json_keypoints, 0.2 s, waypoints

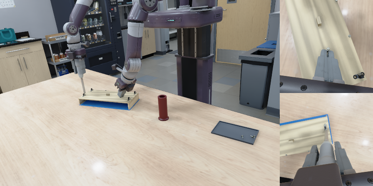R 547 -255 183, 1 1 -100, 43 -91 0, 35. L 443 -49 59, 0 -59 -81, -100 0 0, 2. Base. Camera 1031 804 487, -59 -70 -39, -73 67 -10
{"right": {"points": [545.3, -255.7, 303.1, 535.3, -229.5, 183.2, 558.9, -279.7, 183.1]}, "left": {"points": [443.7, 21.1, 156.2, 432.0, -49.2, 59.0, 454.3, -49.3, 58.9]}, "base": [0.0, 0.0, 0.000]}

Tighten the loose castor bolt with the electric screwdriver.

{"right": {"points": [545.7, -254.9, 300.9, 543.3, -244.9, 180.9, 551.8, -263.0, 180.9]}, "left": {"points": [443.3, 21.0, 155.1, 430.1, -49.2, 57.9, 455.2, -49.3, 57.8]}, "base": [0.0, 0.1, 0.000]}
